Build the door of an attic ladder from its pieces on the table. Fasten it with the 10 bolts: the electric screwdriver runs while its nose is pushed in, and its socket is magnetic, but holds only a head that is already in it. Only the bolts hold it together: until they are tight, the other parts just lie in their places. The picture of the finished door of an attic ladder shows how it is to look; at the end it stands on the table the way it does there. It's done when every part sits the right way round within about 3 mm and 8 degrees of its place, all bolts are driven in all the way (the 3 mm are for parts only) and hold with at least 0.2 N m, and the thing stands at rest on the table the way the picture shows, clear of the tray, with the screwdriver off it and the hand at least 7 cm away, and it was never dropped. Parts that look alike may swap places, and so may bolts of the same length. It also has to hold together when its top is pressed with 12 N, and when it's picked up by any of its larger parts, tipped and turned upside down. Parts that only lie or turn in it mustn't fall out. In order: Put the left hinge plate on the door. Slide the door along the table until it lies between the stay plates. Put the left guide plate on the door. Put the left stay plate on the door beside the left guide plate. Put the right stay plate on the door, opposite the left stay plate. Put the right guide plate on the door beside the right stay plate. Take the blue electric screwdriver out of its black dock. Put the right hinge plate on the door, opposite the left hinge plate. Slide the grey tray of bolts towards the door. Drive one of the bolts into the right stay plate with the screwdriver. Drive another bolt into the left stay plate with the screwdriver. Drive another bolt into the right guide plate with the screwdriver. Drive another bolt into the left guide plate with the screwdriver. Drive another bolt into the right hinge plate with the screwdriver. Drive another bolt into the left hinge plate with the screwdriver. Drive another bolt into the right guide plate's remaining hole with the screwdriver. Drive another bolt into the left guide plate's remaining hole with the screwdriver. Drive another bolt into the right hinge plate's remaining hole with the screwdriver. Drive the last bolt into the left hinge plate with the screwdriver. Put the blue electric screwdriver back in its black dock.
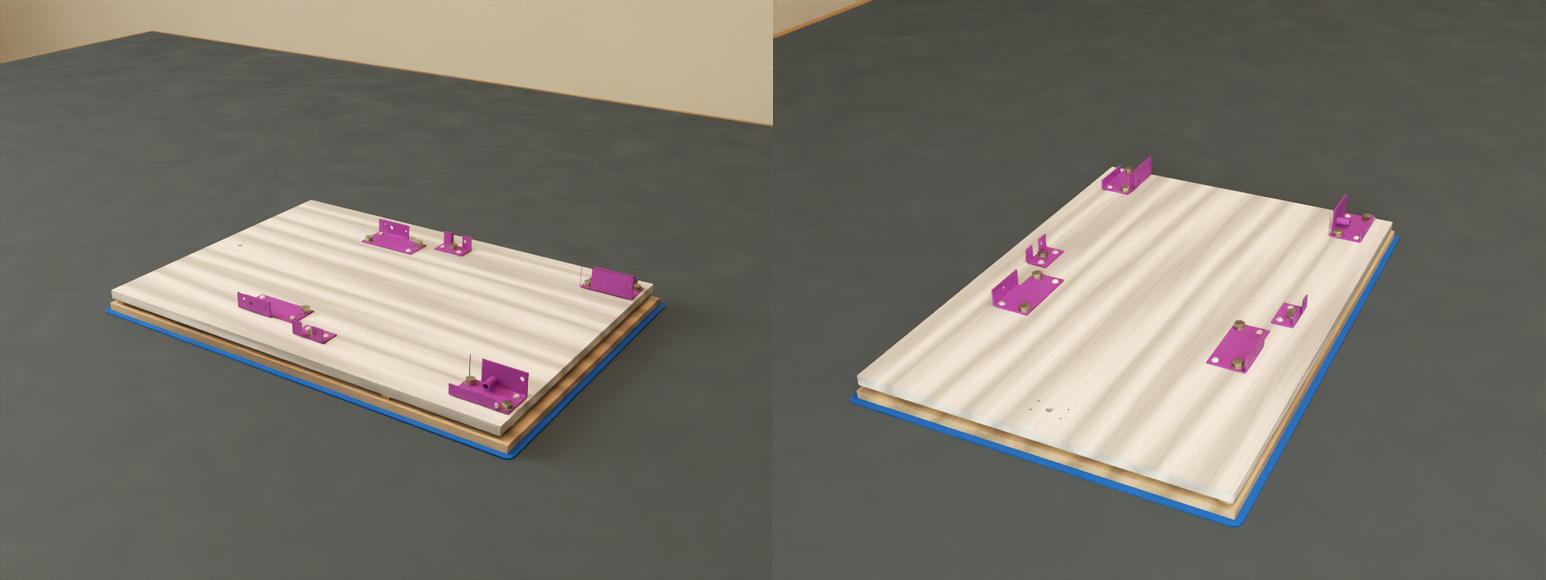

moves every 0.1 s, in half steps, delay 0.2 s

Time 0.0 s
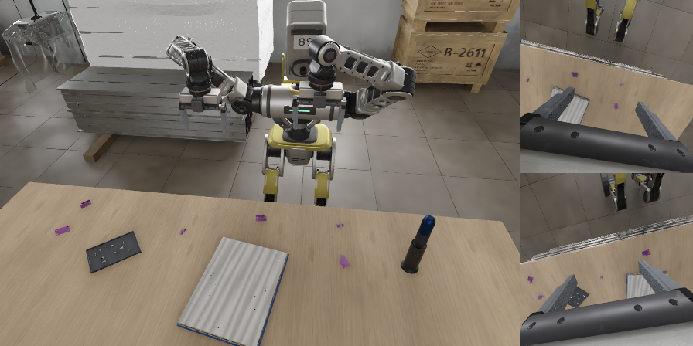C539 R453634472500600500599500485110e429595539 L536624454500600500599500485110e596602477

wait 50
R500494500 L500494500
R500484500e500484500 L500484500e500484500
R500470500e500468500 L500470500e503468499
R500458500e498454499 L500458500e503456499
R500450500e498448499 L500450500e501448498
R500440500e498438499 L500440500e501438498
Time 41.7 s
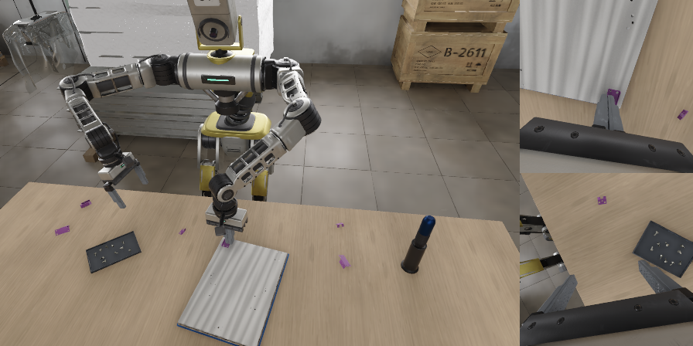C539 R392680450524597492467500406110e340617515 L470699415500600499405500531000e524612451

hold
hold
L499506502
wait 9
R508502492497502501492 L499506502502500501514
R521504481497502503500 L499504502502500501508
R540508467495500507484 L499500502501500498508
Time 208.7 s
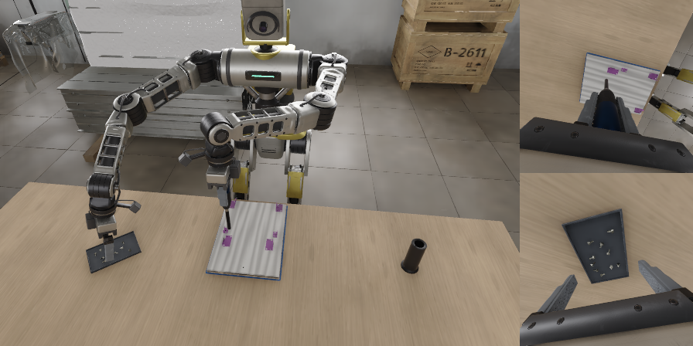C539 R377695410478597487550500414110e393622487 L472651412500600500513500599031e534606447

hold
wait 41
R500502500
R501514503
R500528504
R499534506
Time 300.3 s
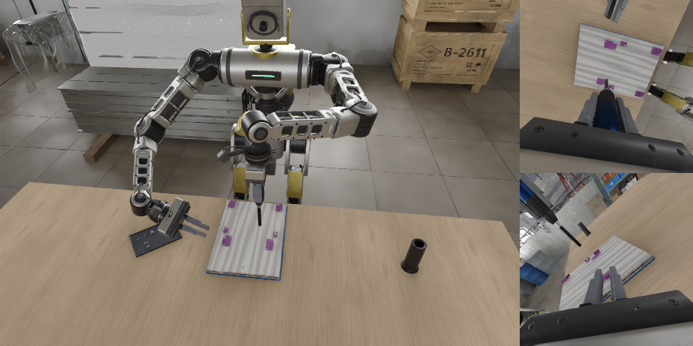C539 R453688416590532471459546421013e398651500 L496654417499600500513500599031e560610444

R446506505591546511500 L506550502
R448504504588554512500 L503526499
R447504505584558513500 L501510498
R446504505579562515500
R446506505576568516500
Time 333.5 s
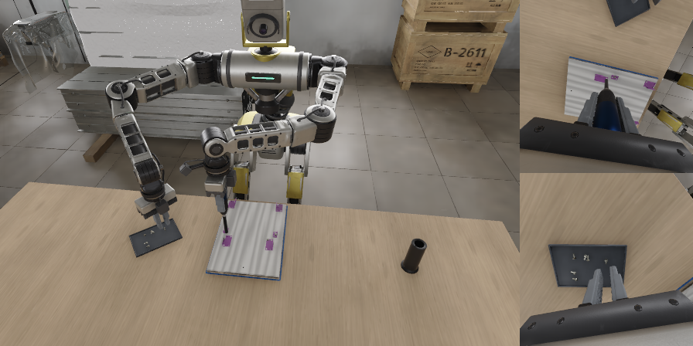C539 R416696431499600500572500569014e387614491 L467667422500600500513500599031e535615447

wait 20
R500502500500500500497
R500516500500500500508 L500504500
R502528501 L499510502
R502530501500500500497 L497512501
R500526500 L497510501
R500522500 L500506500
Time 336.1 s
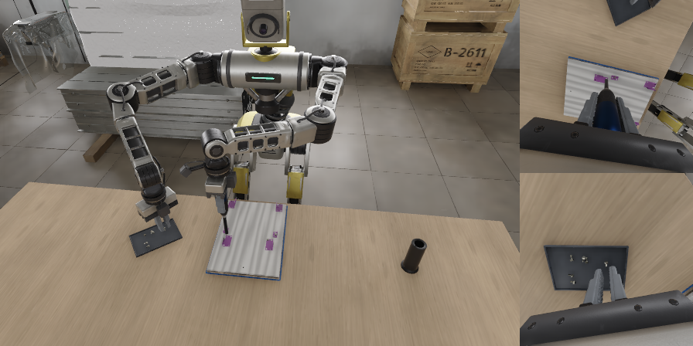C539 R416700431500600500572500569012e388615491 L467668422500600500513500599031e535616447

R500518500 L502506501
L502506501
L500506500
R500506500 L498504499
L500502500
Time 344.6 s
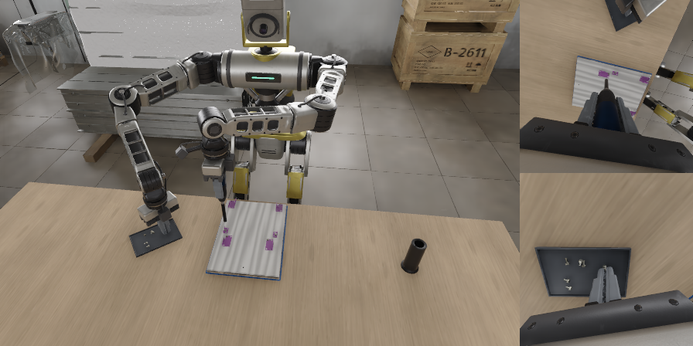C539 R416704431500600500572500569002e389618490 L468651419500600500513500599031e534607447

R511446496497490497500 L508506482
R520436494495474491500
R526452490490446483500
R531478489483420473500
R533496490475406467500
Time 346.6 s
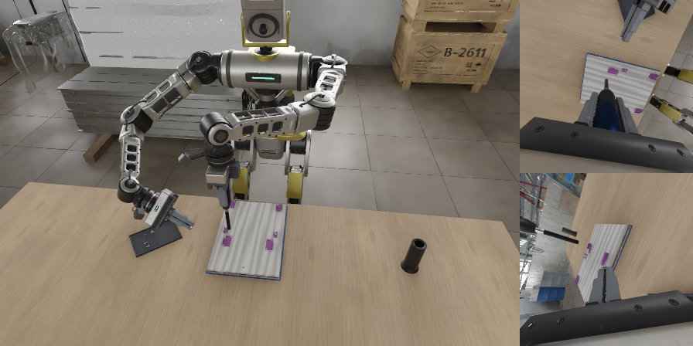C539 R443687421586543472449565443002e387643505 L471651412500600500513500599031e534606447

R536494487409478493500
R548498484426486494500
R550504485453494497500
R542510488
R525506493
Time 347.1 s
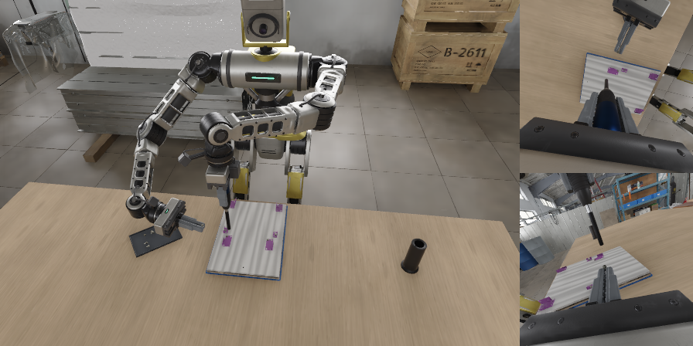C539 R453686418595513470470504405002e398655503 L471651412500600500513500599031e534606447

hold
R503500499
hold
R500500500
R500500500
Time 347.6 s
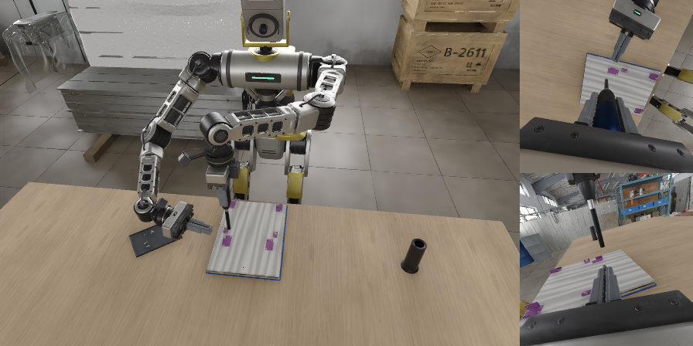C539 R457687416595512470470500405002e402658501 L471651412500600500513500599031e534606447

R515500496
R534500491
R552500486
R556498481
R548498484
R533500490
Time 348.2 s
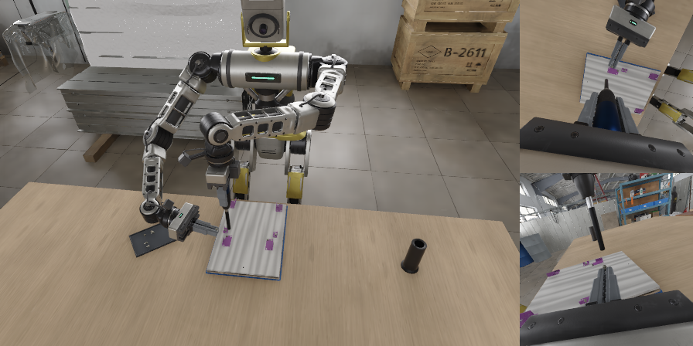C539 R464687414595512470470500405002e404659499 L471651412500600500513500599031e534606447

R517500496
R505500498
hold
hold
hold
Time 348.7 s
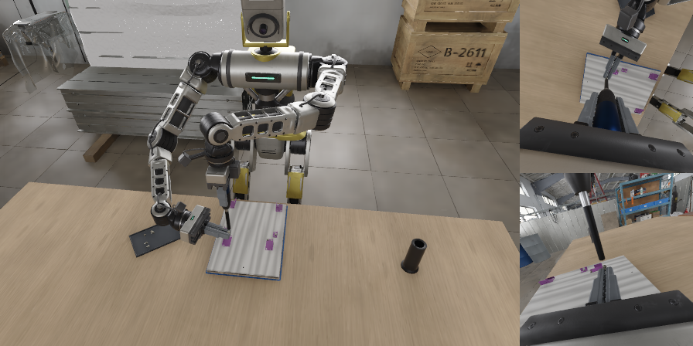C539 R471687412595512470469500405002e408660497 L471651412500600500513500599031e534606447

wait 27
L500500500
L498506499
L498512499
L498512499
L500510500
L500508500
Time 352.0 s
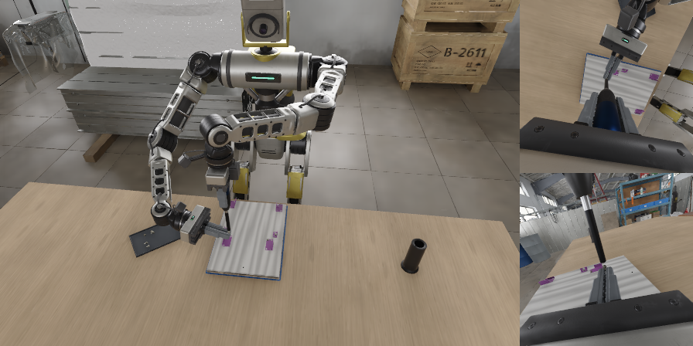C539 R471687412595512470469500405002e408660497 L471653412500600500513500599031e533607447

L500508500
L500510500
L500514500
L500514500
L500512500
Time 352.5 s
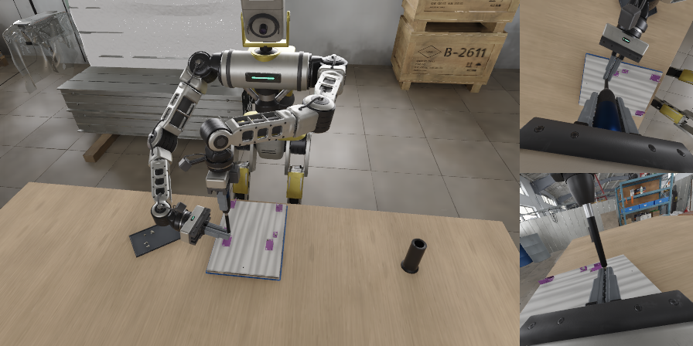C539 R471687412594513470469500405002e408660497 L471655412500600500513500599031e533608447

R500492500499498497500
hold
L501504498
L503500499
L503498499
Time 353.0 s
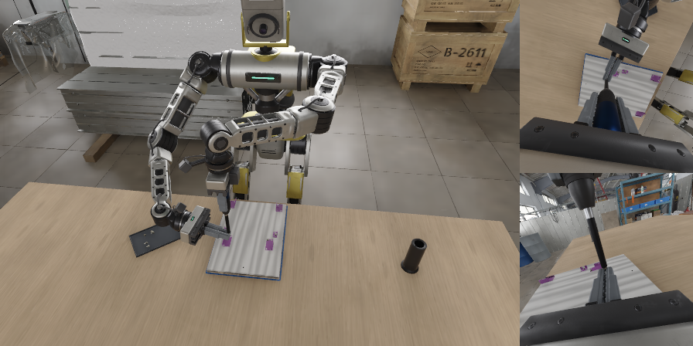C539 R471687412595513470470500405002e408660496 L471656412500600500513500599031e533608447

L503500499
hold
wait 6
L502500501
L502492501
L502484501
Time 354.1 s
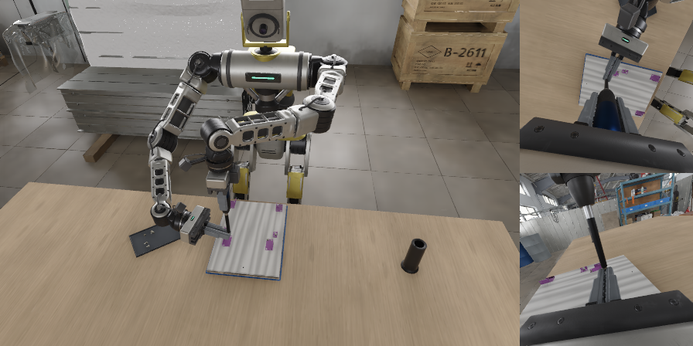C539 R471687412595513470470500405002e408659496 L471655412500600500513500599031e534608447

L500478500
L498480499
hold
L500496500
hold
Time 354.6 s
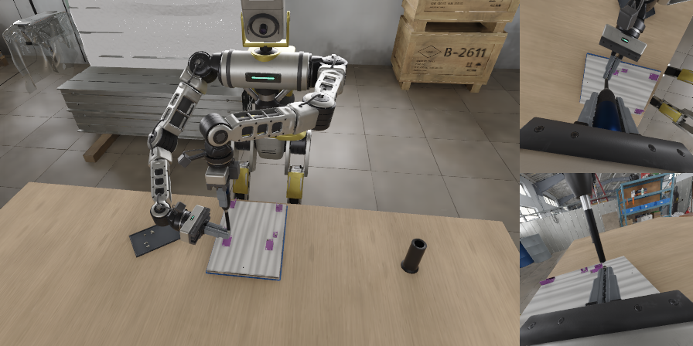C539 R471686412595512470470500405002e408659496 L471651412500600500513500599031e533606447

hold
hold
R502502501499500497500
R503500499496500489500
R503500499495500487500
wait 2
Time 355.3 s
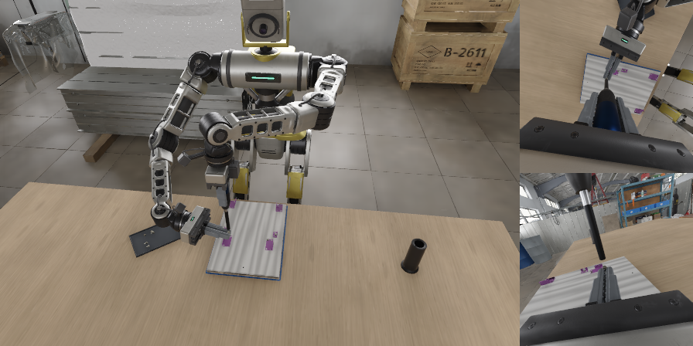C539 R471687412595508470470500405002e410660496 L471651412500600500513500599031e533606447

hold
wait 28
L502502501
L502510501
L502514501
L502512501
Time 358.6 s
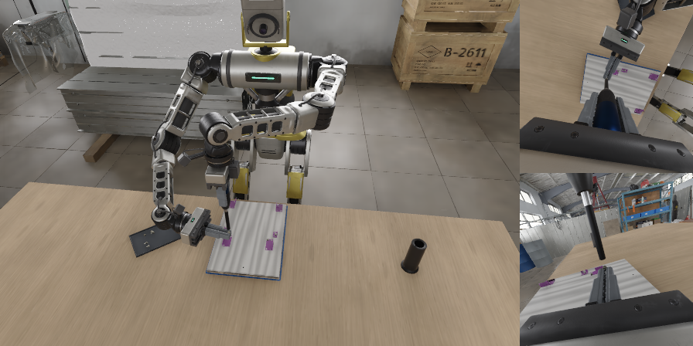C539 R472687412595505470470500405002e411661496 L471651412500600500513500599031e533606447

L500510500
L500510500
L498510499
L499512497
L501514498
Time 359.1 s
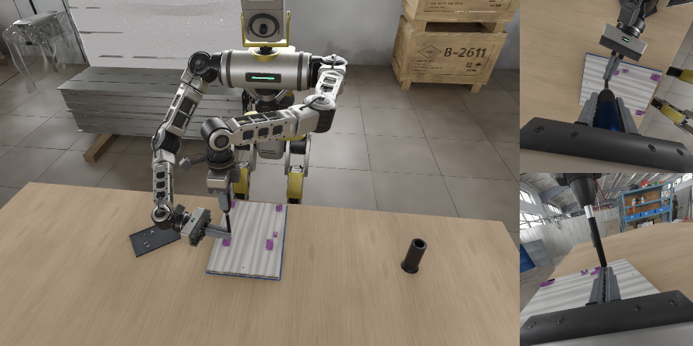C539 R472687412595505470470500405002e411661496 L471655412500600500513500599031e534608447

L501514498
R500492500
R500492500499500497500
L502506501
R500492500 L502502501
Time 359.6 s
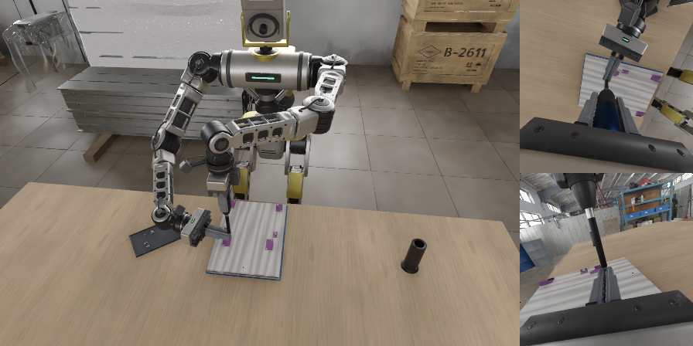C539 R472688412595506470470500405002e411661496 L471656412500600501513499599031e533609447

L503500499
L501500498
L501500498
hold
hold
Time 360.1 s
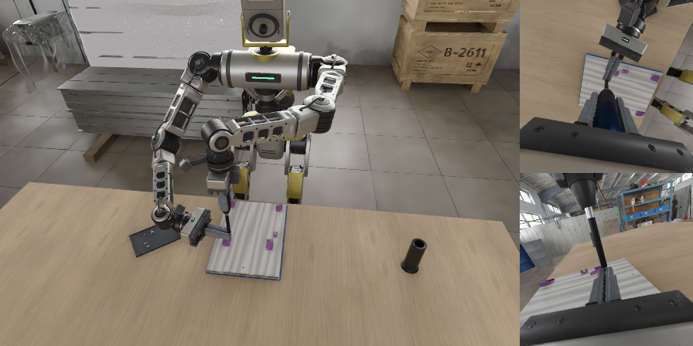C539 R472687411595506470470500405002e411661496 L471655412500600500513500599031e534608447

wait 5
L502498501
L502490501
L502482501
L502478501
L500484500
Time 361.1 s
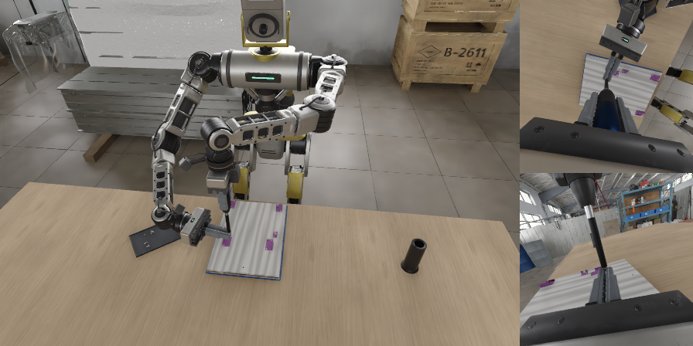C539 R472686411595505470470500405002e411661496 L471654412500600500513500599031e534607447

hold
hold
hold
L499498502
R500502500501500503500
R500502500504500511500
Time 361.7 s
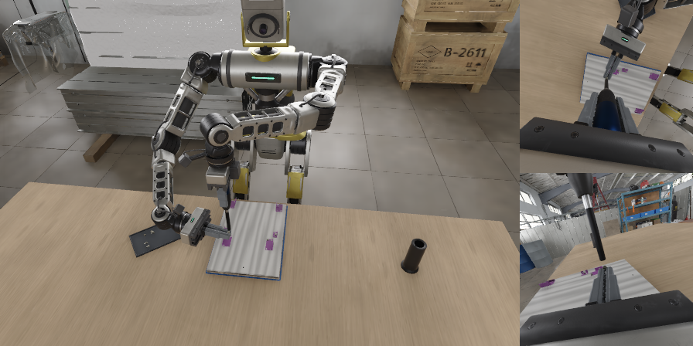C539 R472686411595505470470500405002e411661496 L472651412500600500513500599031e534606447

R497500501505500518500
R497498501506500520500
R497500501505500518500
R498500499502500510500
hold
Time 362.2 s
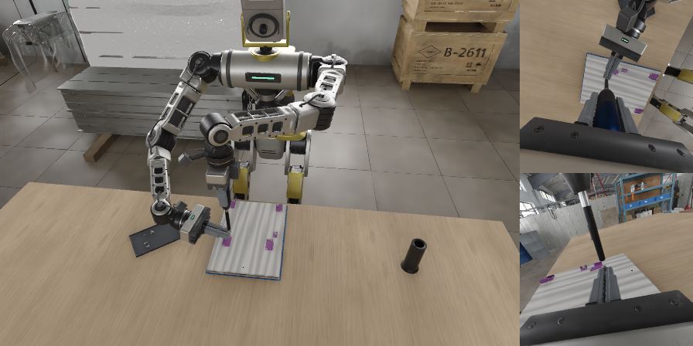C539 R471687412594518470470500405002e407659496 L471651412500600500513500599031e534606447

hold
hold
hold
hold
hold
hold
L500498500
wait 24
L498504499
L496508500
L497510501
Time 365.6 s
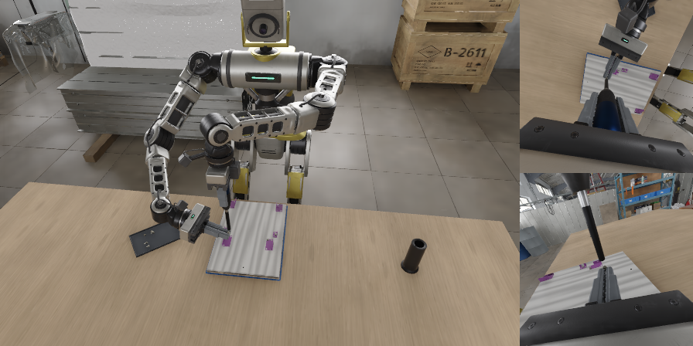C539 R471687412593520471470500405002e406657496 L471651412500600500513500599031e534606447

L500510500
L501510498
L500510500
L500510500
L500512500
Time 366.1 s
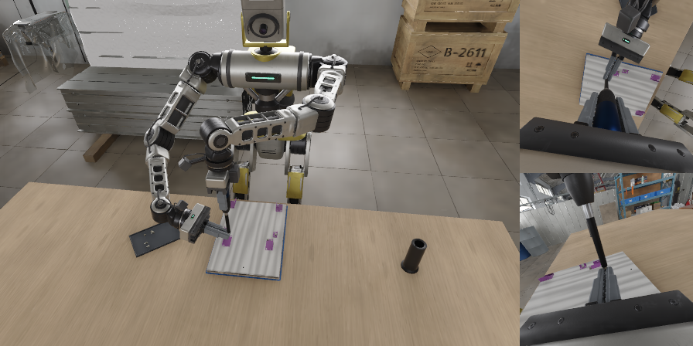C539 R471687412593520471470500405002e406657496 L471654411500600500513500599031e533607447

L500514500
L500514500
R500492500
hold
L499502502
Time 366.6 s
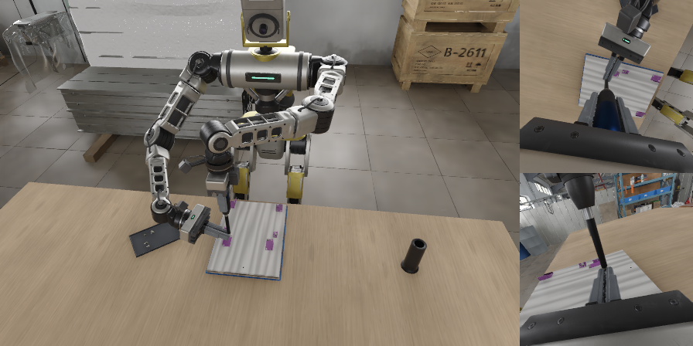C539 R471688412593521470470500405002e406657496 L471656412500600500513500599031e533608447

L499498502
L500498500
L498498499
hold
hold
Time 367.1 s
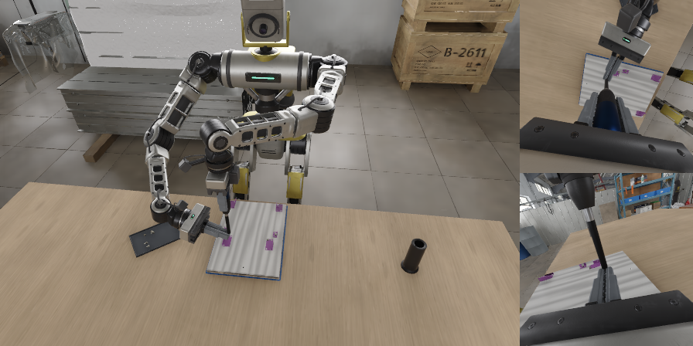C539 R471687412593521470470500405002e406657496 L471655412500600500513500599031e533608447

hold
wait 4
R502498501500500500511
hold
hold
hold
